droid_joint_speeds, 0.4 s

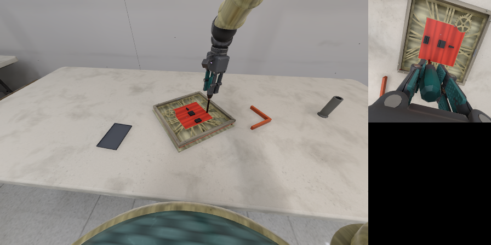R joints 157 -9 10 102 10 -56 64, 698 -53 933, -4 6 -100, 84 55 0, 27. Torso joints 407. Base. Head 6 44. Camera 131 9 1259, 71 8 -70, 11 -99 0

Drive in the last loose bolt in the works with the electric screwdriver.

[0.06, 0.01, 0.00, -0.05, 0.00, -0.11, 0.01, 0.99, 0.000, 0.000, 0.000, 0.000, 0.00, 0.00]
